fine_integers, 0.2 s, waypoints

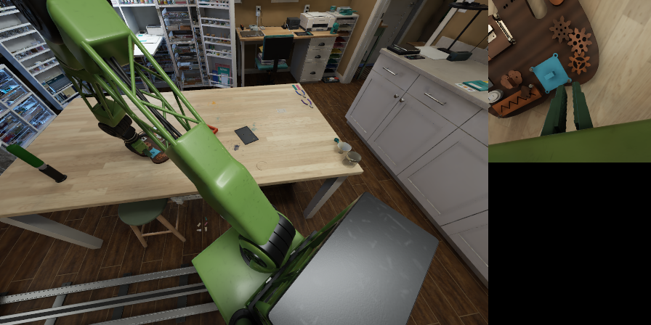R 779 151 42, 5 -16 -98, -99 -12 -3, 12. Base. Camera -2 146 710, 48 -41 -78, -65 -76 0
77903,15096,4172,22766,-20223,2296,1202,0,0,0

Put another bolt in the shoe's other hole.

77352,13946,5445,23509,-20614,957,4003,-3,4,-2
